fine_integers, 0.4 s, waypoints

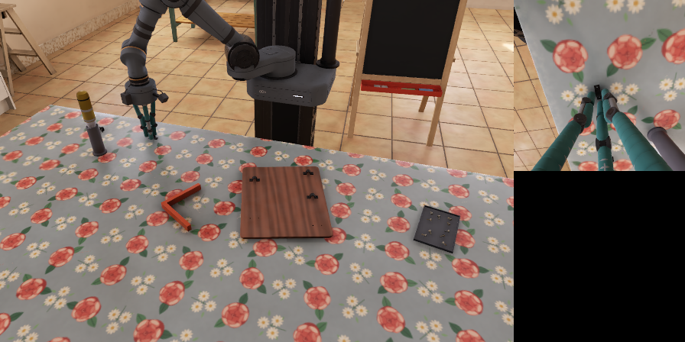R 359 -389 20, 1 1 -100, 81 59 1, 17. Base. Camera 1396 363 766, -76 -25 -60, -31 95 -1
35933,-38886,1996,14194,27990,135,1692,0,0,0

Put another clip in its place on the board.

35937,-38885,2289,14203,27990,128,1060,0,4,0
